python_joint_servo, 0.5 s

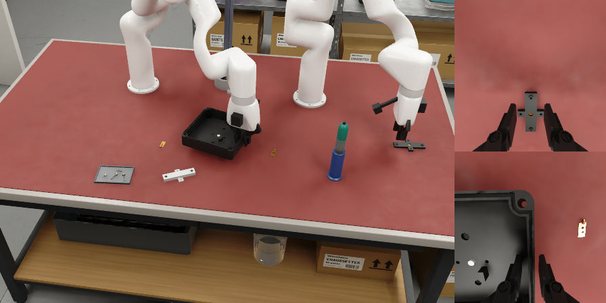R joints 64 30 -14 105 10 45 -116, 412 113 824, 1 1 -100, 32 95 1, 26. L joints 12 1 -62 146 2 34 -137, 305 630 833, 0 0 -100, -100 -8 0, 42. Camera 1718 254 1869, -76 -11 -64, -15 99 0
right.servo_j([1.117, 0.527, -0.242, 1.840, 0.170, 0.783, -2.032])
right.gripper.move(0.026)
left.servo_j([0.204, 0.019, -1.084, 2.542, 0.030, 0.588, -2.396])
left.gripper.move(0.042)

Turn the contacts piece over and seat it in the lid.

right.servo_j([1.118, 0.453, -0.246, 1.810, 0.137, 0.881, -2.009])
left.servo_j([0.203, 0.019, -1.084, 2.542, 0.031, 0.588, -2.397])
